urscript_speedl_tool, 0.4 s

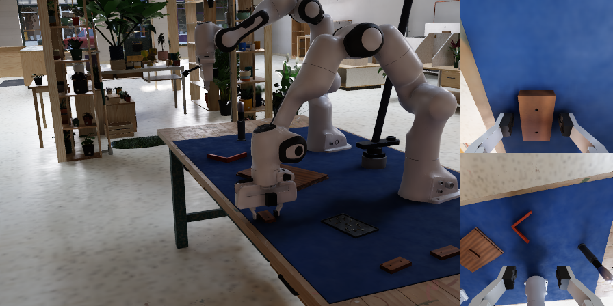R -115 280 2209, 0 100 0, -15 0 99, 50. L 96 594 1442, 0 100 0, 95 0 31, 56. Camera 610, -1 26 97, 100 3 0

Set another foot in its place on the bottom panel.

speedl(in_tool([0.000, 0.000, 0.000, 0.00, 0.00, 0.00]), a=5) # right
rq_move(95) # right
speedl(in_tool([0.000, 0.000, 0.001, 0.00, 0.00, 0.00]), a=5) # left
rq_move(114) # left
